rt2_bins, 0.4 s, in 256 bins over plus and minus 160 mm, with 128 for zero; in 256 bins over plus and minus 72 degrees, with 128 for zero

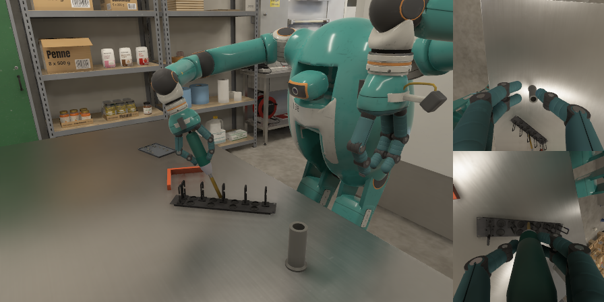R 492 -62 902, -29 27 -92, -81 45 38, 27, tips 0 -22 144, 12 22 146, -12 22 146. L 425 433 1041, 0 0 -100, 100 0 0, 22, tips 0 20 145, 12 -19 147, -12 -18 146. Base. Camera 883 732 1259, -48 -80 -36, -85 52 -2

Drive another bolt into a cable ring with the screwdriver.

0 132 123 130 128 128 128 231 128 128 128 128 128 128 128 128 128 128 128 128 128 128 128 211 128 128 128 128 128 128 128 128 128 128 128 128
